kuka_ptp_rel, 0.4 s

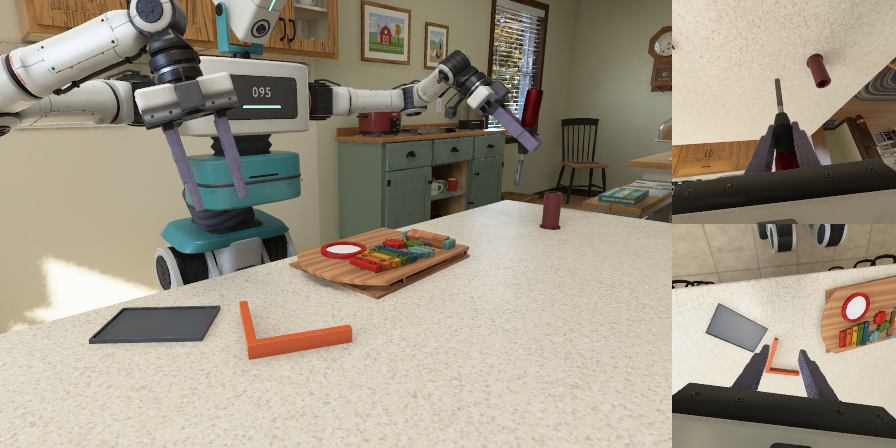R joints 80 64 -59 116 -89 97 -112, 444 -264 171, 22 15 -96, 26 94 21, 54. L joints 89 74 -76 110 -122 71 -128, 585 427 214, 71 18 -68, -24 97 1, 29. Torso joints 259. Base. Camera 1026 -543 283, -73 63 -25, 66 75 -2

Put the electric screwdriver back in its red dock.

R: PTP_REL {A1 3.13, A2 2.15, A3 0.34, A4 3.92, A5 -2.30, A6 6.62, A7 -12.56}
R: GRIP(58.8)
L: PTP_REL {A1 -1.95, A2 1.01, A3 0.63, A4 -9.39, A5 -6.01, A6 -3.11, A7 1.86}
L: GRIP(0.0)
